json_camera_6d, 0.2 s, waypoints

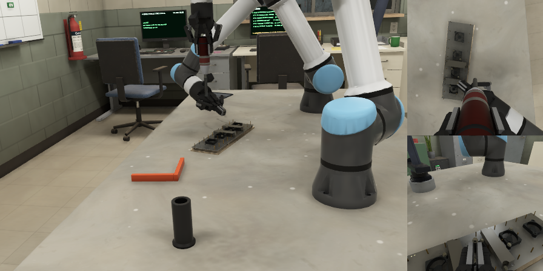R 61 -95 1501, 58 58 -57, -79 23 -57, 2. L 1 -305 1406, 5 95 31, -93 -6 35, 36. Camera 463, -5 -95 -31
{"right": {"position": [0.061, -0.095, 1.501], "rotation": [0.202, -0.781, -0.591, -0.790, 0.226, -0.570], "gripper": 0.002}, "left": {"position": [0.001, -0.305, 1.406], "rotation": [-0.353, 0.311, -0.882, -0.934, -0.063, 0.352], "gripper": 0.036}}

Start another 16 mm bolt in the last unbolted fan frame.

{"right": {"position": [0.036, -0.100, 1.497], "rotation": [0.121, -0.850, -0.512, -0.807, 0.217, -0.550], "gripper": 0.001}, "left": {"position": [0.001, -0.306, 1.406], "rotation": [-0.353, 0.312, -0.882, -0.934, -0.063, 0.352], "gripper": 0.027}}
